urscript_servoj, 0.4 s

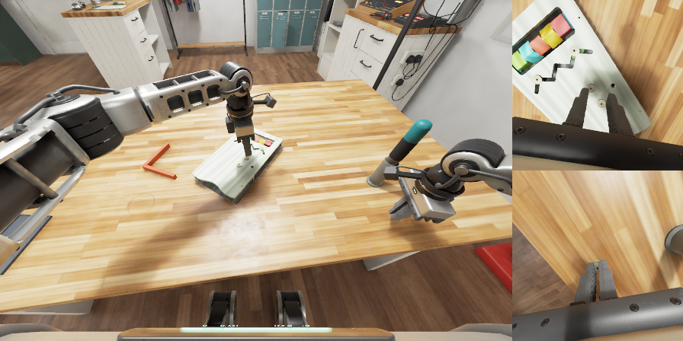R joints 47 85 -67 119 -103 74 -45, 328 -373 43, 1 1 -100, 98 -18 0, 7. L joints 80 13 -84 67 -98 85 -26, 526 27 96, 1 -9 -100, -99 -16 1, 28. Torso joints 365. Base. Head 0 50. Camera 117 0 473, 64 0 -77, 0 -100 0
servoj([0.8207, 1.4772, -1.1708, 2.0699, -1.7985, 1.2955, -0.7860]) # right
rq_move(239) # right
servoj([1.3980, 0.2214, -1.4694, 1.1768, -1.7060, 1.4837, -0.4609]) # left
rq_move(190) # left
set_torso([0.365])
set_base([0.000, 0.000, 0.0000])
set_head([0.0000, 0.8719])

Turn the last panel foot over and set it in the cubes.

servoj([0.8713, 1.5153, -1.0809, 2.1026, -1.4739, 1.2418, -0.8904]) # right
rq_move(254) # right
servoj([1.2278, 0.4896, -1.3256, 1.5606, -1.6364, 1.2134, -0.4505]) # left
set_base([0.000, 0.000, 0.0005])
set_head([0.0011, 0.8702])
